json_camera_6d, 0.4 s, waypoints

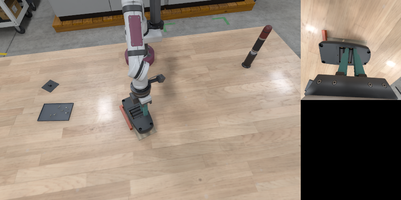R -25 45 704, 4 56 83, 46 73 -51, 13. Camera 697, -3 -56 -83
{"arm": {"position": [-0.025, 0.045, 0.704], "rotation": [0.889, -0.399, 0.224, 0.455, 0.728, -0.513], "gripper": 0.013}}

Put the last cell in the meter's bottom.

{"arm": {"position": [-0.033, 0.040, 0.702], "rotation": [0.889, -0.398, 0.224, 0.455, 0.728, -0.513], "gripper": 0.006}}
